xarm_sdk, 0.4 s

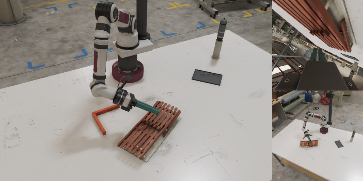R 412 -71 104, 49 77 -40, -86 34 -39, 6. Camera 1057 -483 827, -69 35 -63, 45 89 0
arm.set_servo_cartesian([411.5, -70.7, 103.9, -136.1, 55.9, -73.3])
arm.set_gripper_position(64)

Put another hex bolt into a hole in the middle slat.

arm.set_servo_cartesian([455.8, -154.8, 96.2, -145.9, 70.6, -101.3])
arm.set_gripper_position(0)
